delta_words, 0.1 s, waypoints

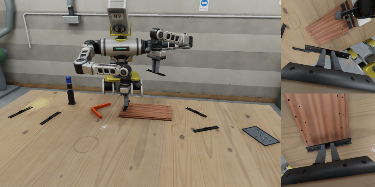R -85 567 1139, 1 100 0, -12 1 -99, 17. L 91 368 1180, 0 100 0, -65 0 76, 17. Base. Camera 623, 0 40 91, 100 -1 0

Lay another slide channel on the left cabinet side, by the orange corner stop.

R left 2 down 14 away 2 close 17 L near 1 ccw 1 close 17 B500500500
